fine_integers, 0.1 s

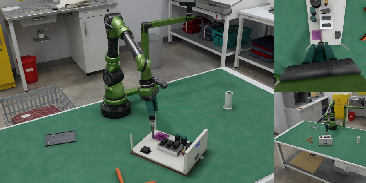R 357 37 177, 14 11 -98, 58 -81 0, 31. Camera 1417 -569 905, -79 40 -46, 47 88 -4
35670,3713,17665,-29273,-9345,-2632,3070

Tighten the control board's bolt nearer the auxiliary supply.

35670,3713,18116,-29272,-9327,-2629,12
